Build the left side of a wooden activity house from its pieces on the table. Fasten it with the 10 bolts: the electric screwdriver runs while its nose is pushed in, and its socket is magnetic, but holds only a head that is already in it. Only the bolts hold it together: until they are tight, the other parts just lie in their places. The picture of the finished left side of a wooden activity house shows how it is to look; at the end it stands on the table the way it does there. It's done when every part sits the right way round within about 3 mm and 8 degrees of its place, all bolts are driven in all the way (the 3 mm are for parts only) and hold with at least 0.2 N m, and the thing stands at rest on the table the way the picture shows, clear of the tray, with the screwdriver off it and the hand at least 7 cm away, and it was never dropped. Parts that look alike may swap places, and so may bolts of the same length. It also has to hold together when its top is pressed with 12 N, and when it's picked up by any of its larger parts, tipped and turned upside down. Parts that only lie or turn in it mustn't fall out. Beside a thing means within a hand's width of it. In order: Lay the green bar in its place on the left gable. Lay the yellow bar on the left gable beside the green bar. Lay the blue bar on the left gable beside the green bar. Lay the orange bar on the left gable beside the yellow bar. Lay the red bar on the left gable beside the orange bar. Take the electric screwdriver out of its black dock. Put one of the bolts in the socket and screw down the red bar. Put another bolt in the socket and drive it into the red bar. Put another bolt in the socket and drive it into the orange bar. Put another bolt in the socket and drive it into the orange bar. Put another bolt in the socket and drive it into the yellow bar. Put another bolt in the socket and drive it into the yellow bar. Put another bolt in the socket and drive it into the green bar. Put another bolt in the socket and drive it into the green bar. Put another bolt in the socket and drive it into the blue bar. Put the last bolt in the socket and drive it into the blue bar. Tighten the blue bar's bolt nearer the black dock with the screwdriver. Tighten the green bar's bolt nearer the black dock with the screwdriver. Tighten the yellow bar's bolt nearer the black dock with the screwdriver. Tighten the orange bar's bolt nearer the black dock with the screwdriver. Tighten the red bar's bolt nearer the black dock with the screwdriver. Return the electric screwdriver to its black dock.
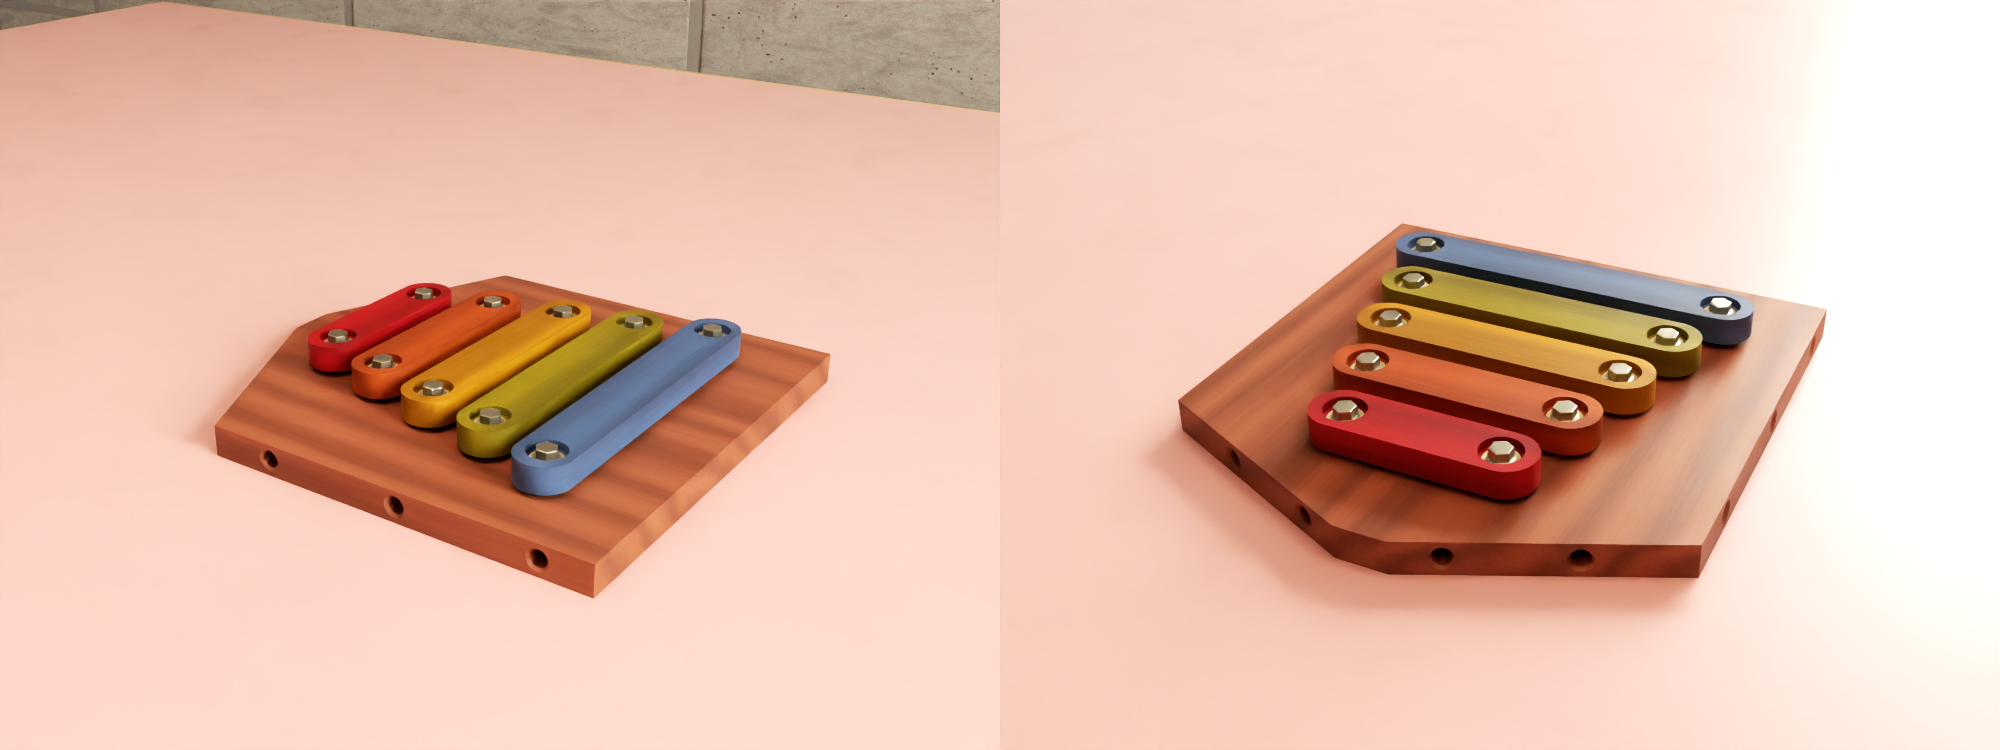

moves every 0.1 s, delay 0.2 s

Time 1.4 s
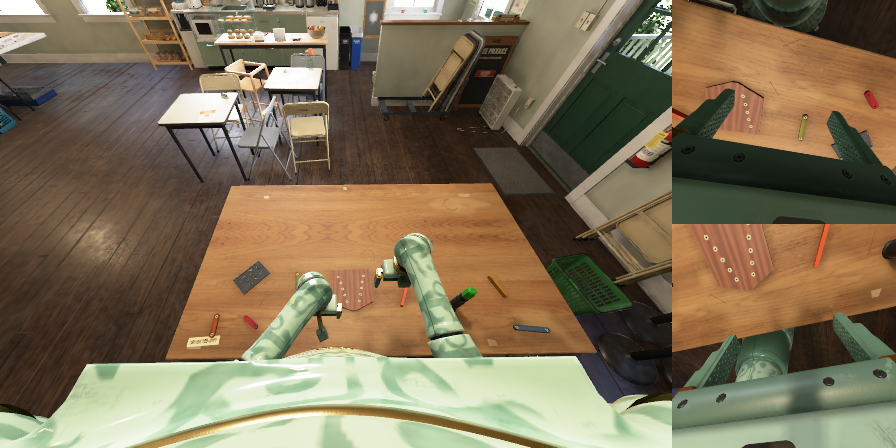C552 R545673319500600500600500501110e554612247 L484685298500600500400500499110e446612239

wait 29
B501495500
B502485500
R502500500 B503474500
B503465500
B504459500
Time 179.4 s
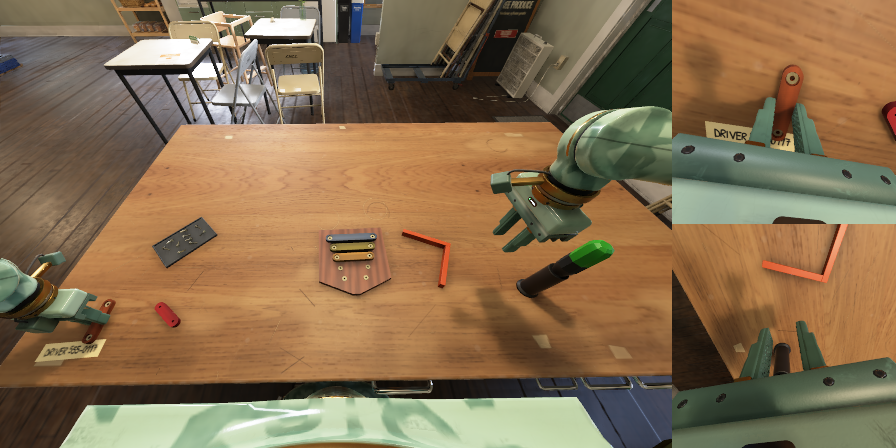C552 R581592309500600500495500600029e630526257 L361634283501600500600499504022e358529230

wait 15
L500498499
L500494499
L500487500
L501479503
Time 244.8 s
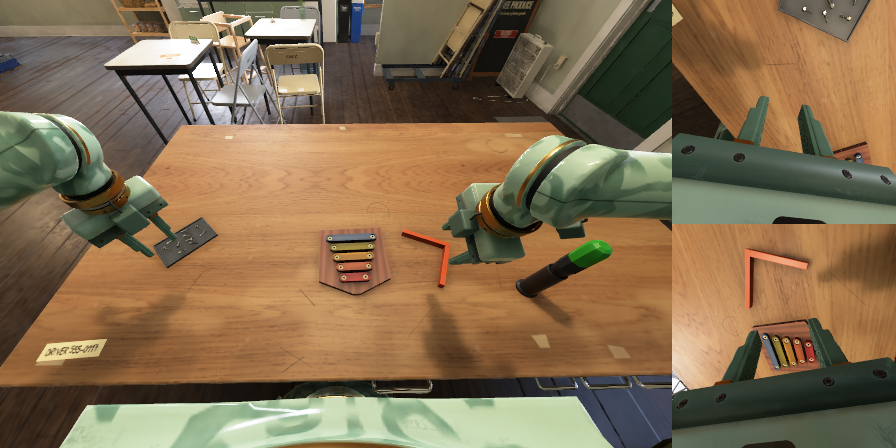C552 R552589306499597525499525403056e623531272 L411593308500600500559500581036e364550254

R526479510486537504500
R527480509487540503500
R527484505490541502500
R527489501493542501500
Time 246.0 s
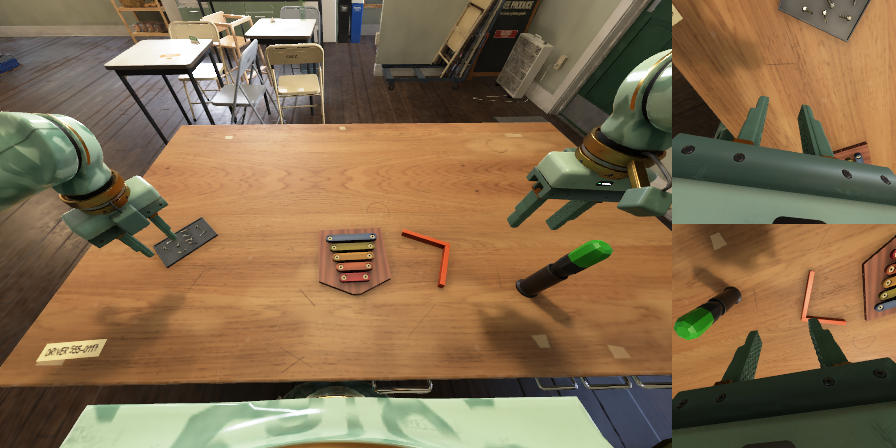C552 R584576308499600500401499515056e631526254 L411593308500600500559500581036e364550254

R526498494500543500500
R526498494500543499500
R526497494499544499500
R526497494499543500500
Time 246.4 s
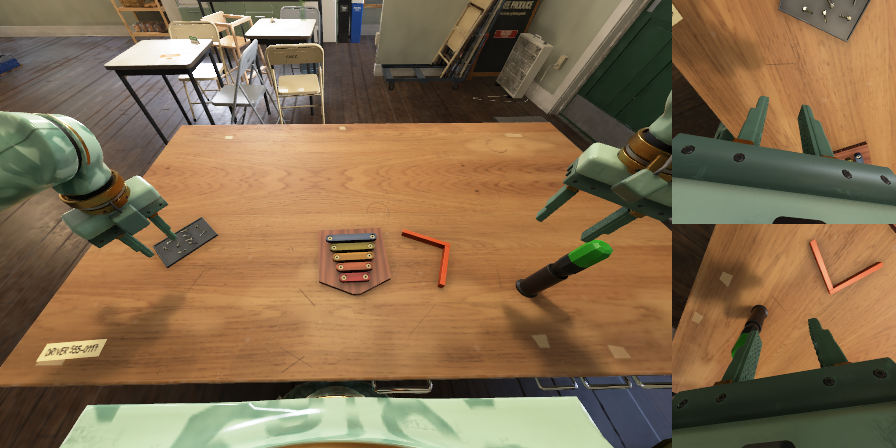C552 R595575305499600500428499570056e634529245 L411593308500600500559500581036e364550254

R527498494500543500500
R527499494500543499500
R527498494500543499500
R526498494500542500500
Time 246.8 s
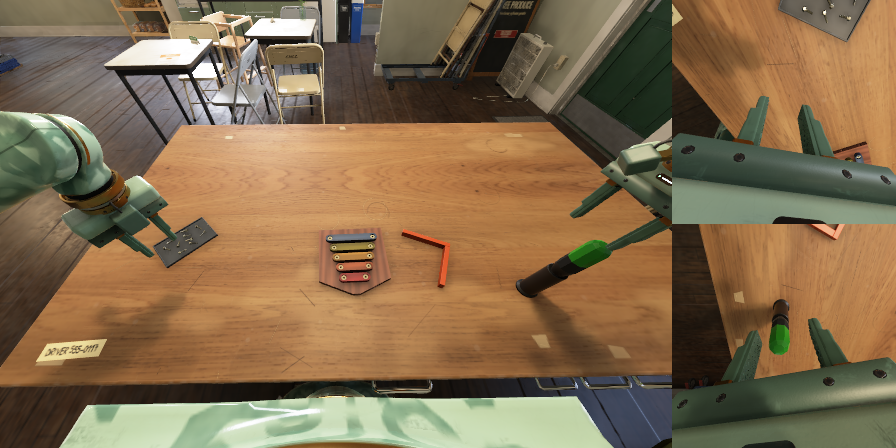C552 R606574303499600500483499599056e635533238 L411593308500600500559500581036e364550254

R522500494500537500500
R517502495499529500500e500507493
R510504498500518499500
R505505499500508499500
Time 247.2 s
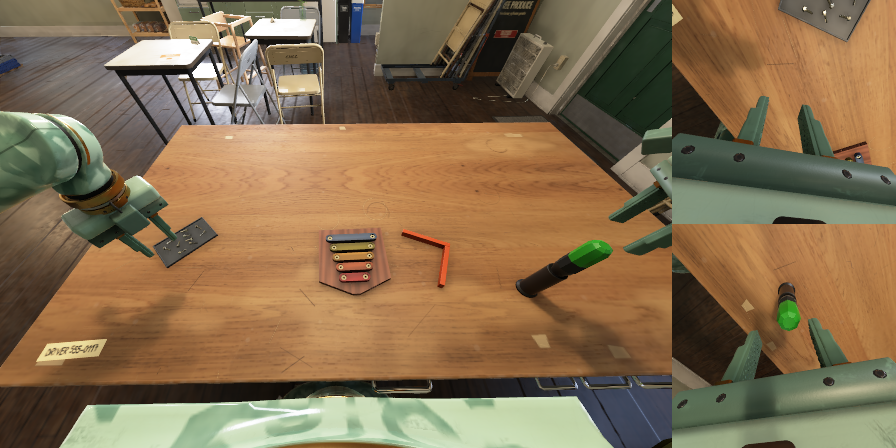C552 R616574300499600501539500592056e635535232 L411592308500600500559500581036e364550254

R501504499500503500500
R500503499
R500502500
hold
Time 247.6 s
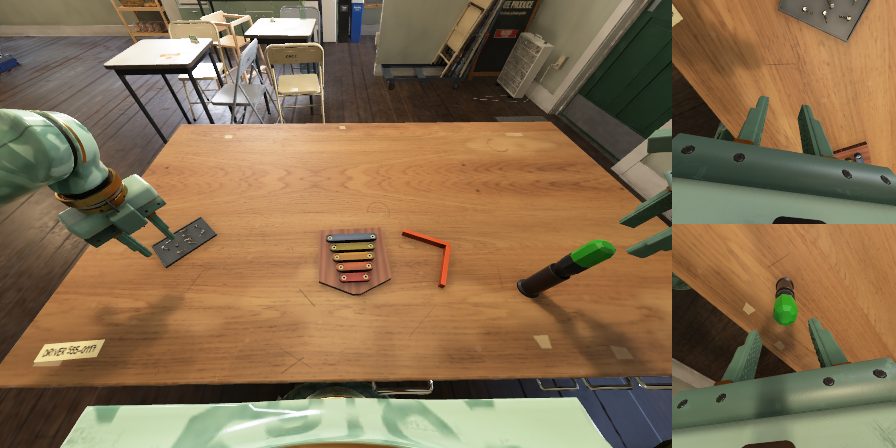C552 R618575299500600500550500587056e636536231 L411592307500600500559500581036e364550254

hold
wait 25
R500500500500498500496
R500502500500495500500
R499506500500490500500
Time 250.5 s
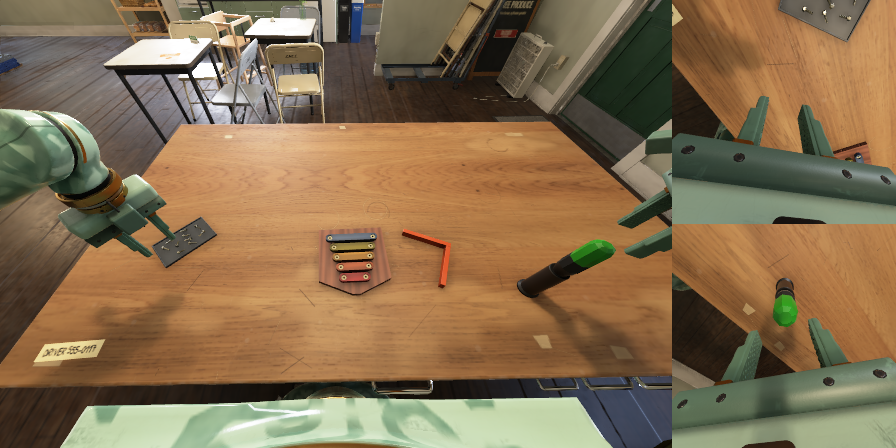C552 R618576299500600500550500587056e636536231 L411592307500600500559500581036e364550254

R499510501500483500500
R499514502500479500500
R499518502500480500500
R499522501500484500500
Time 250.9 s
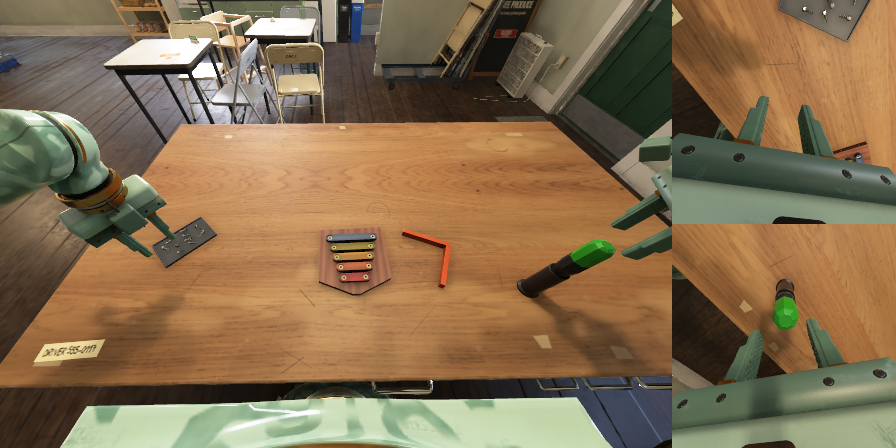C552 R618578300499600500536500593052e636536231 L411592307500600500559500581036e364550254

R500525500501490500500
R500527499
R500526499500499500500
R499523500
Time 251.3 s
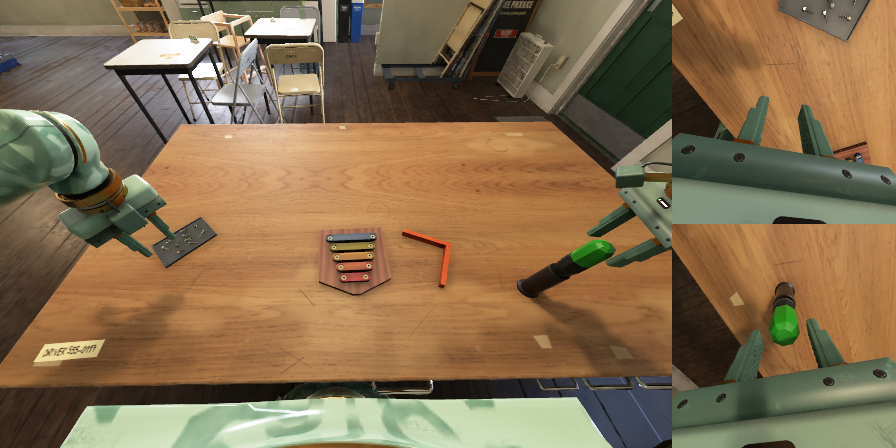C552 R618587301499600500514500599052e636536231 L411592307500600500559500581036e364550253

R500518500
R500513500
R500508499
R500504500
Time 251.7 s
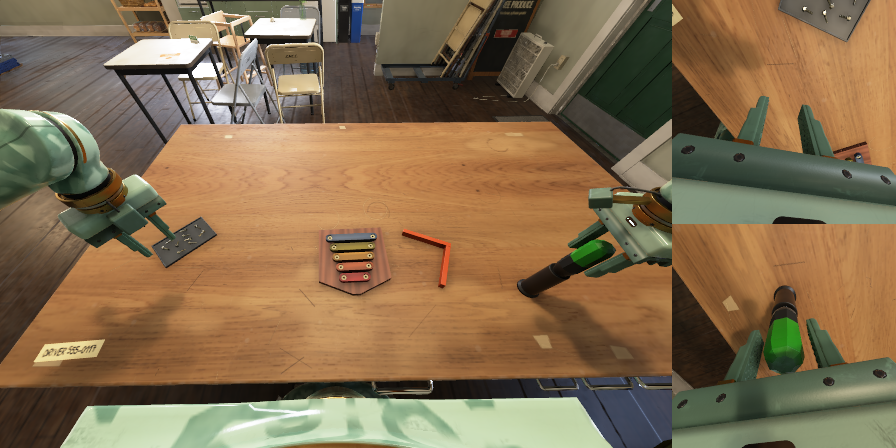C552 R618597301500600500513501599052e636537231 L411592307500600500559500581036e364550253

R500501500
R500500500501500500460
R500500499501500500460
R500499499500500500460
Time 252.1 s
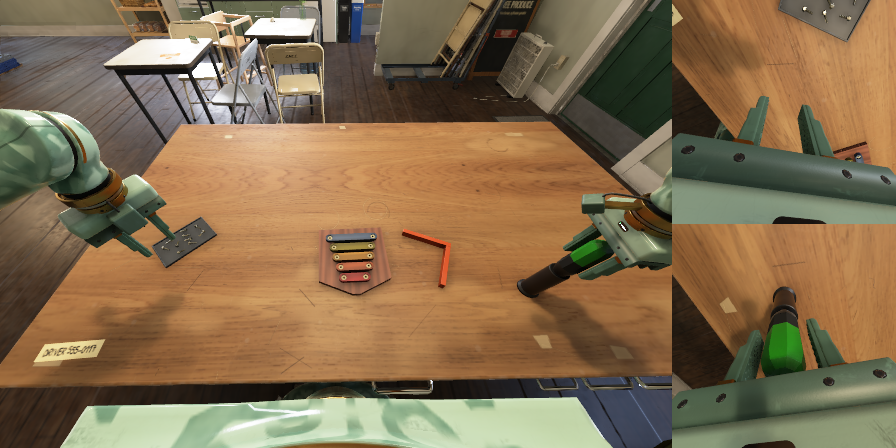C552 R618599301499600500513500599052e636537231 L411592307500600500559500581036e364550254

hold
hold
hold
hold
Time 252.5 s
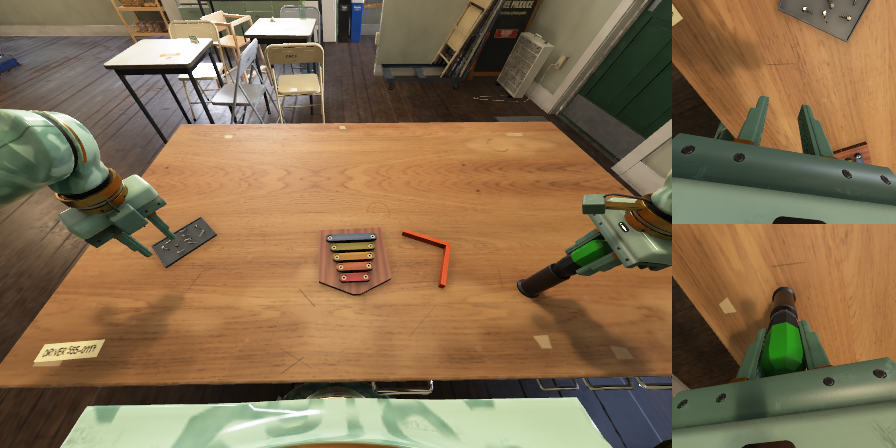C552 R618599301499600500513500599035e635537230 L411592307500600500559500581036e364550253

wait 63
R500498499 L498502502500501500496
R500495499 L494505507
R500488499 L488511515500502500496
R500480499 L482517524500504500496
R500471500 L478522532500505500496
